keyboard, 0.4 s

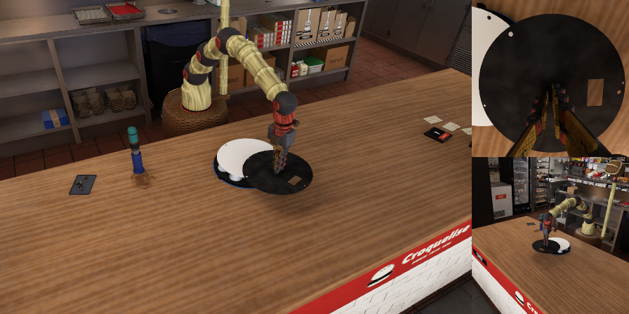R 191 873 1087, 1 100 0, 74 -1 -67, 7. Base. Camera 988, 2 61 79, 100 -3 0

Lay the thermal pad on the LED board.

> a50 f2 w74 e27 x7
